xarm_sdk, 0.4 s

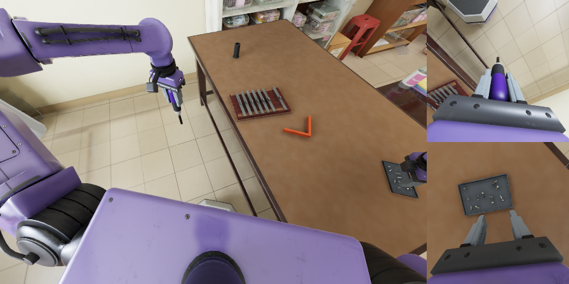R 405 -699 77, -2 -34 -94, -100 8 0, 51. L 480 230 240, 0 0 -100, 24 97 0, 31. Base. Camera 114 12 645, 47 9 -88, 19 -98 0
right.set_servo_cartesian([404.5, -699.5, 76.6, -179.8, -19.9, -94.6])
right.set_gripper_position(465)
left.set_servo_cartesian([480.2, 230.3, 239.9, 179.8, -0.2, 166.2])
left.set_gripper_position(280)
base.move(0.0, 0.0, 0.0)

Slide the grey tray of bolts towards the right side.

right.set_servo_cartesian([405.0, -709.8, 63.1, -179.7, -19.9, -94.6])
right.set_gripper_position(485)
left.set_servo_cartesian([479.9, 230.2, 240.9, 179.7, -0.2, 166.2])
left.set_gripper_position(189)
